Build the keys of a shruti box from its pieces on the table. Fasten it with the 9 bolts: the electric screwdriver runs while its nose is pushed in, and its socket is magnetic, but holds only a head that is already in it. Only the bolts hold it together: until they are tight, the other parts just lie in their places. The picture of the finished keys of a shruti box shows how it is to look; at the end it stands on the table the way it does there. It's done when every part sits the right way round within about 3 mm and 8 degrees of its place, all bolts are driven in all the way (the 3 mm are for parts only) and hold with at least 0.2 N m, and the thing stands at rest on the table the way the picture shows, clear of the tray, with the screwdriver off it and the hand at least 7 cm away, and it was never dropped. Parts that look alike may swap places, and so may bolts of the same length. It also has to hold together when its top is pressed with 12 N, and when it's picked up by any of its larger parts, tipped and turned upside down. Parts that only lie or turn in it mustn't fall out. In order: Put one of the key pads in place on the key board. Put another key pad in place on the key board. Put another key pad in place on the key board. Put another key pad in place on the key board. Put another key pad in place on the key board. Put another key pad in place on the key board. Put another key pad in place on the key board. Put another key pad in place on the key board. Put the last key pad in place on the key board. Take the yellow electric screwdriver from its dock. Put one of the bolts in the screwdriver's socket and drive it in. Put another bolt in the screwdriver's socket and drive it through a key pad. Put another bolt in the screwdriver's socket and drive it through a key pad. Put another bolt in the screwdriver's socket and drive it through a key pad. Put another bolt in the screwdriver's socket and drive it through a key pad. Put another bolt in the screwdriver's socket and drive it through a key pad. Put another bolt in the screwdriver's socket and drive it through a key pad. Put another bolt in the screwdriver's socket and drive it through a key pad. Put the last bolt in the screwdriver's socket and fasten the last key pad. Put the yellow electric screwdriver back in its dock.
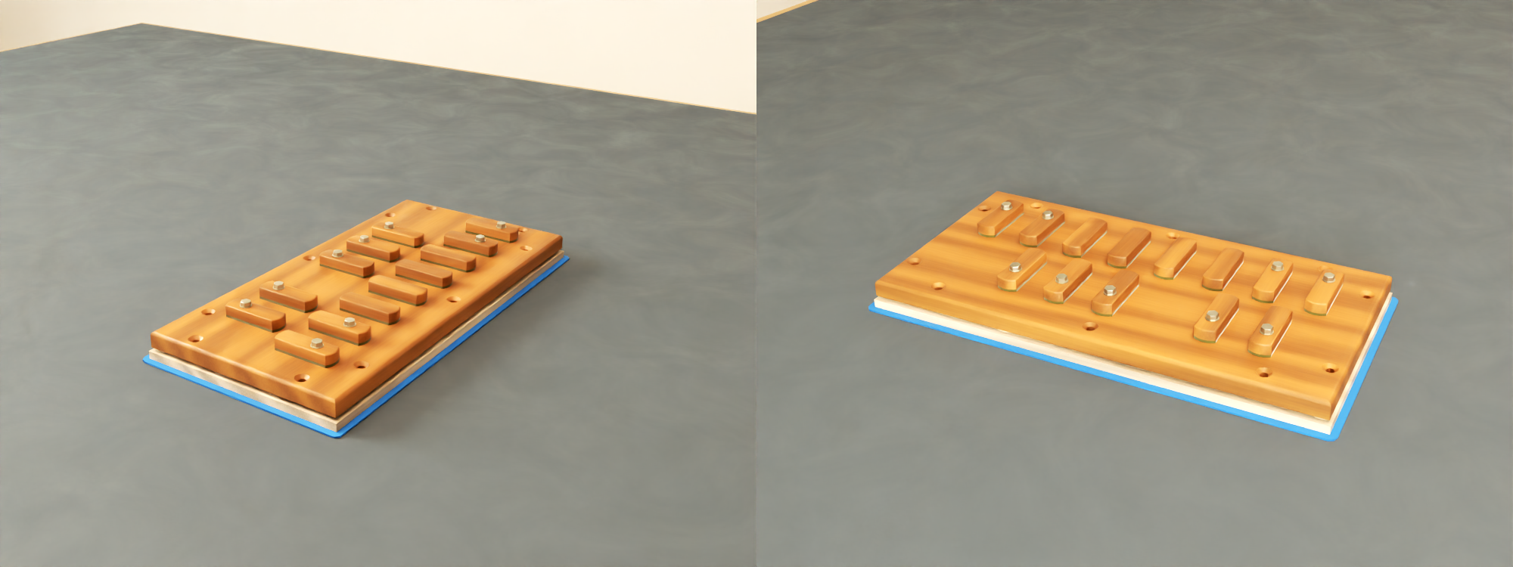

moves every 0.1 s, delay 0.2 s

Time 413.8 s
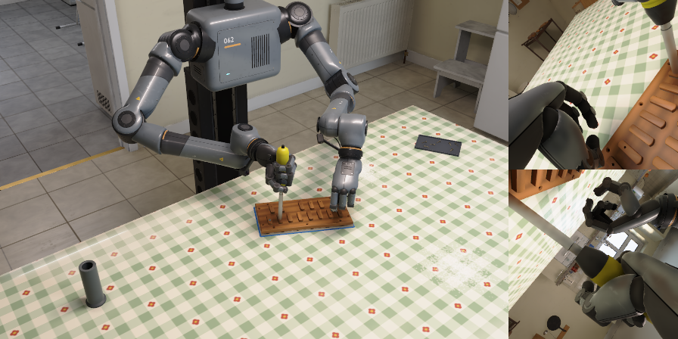C533 R513691525497504400600504497000t538557605i524536571m506536570r488532564e405683594 L555720540499600499522502597001t517466607i525441609m506456575r487460566e569682651

hold
R501506501
hold
hold
hold
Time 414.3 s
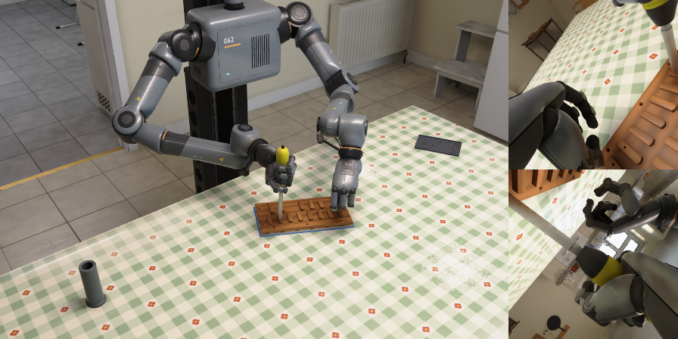C533 R513691525497503400600503497000t538557605i524536571m506536570r488532564e405683594 L555720540499600499522502597001t517466607i525441609m506456575r487460566e569682651

Rm501509486
hold
hold
R500505501
hold
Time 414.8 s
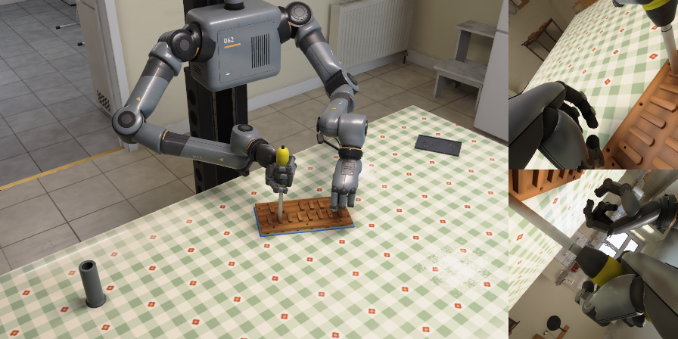C533 R513691525497503400600504497000t538557605i524536571m506535570r488532564e405683594 L555720540499600499522502597001t517466607i525441609m506456575r487460566e569682651

hold
hold
R501506501
Rm501510487
hold
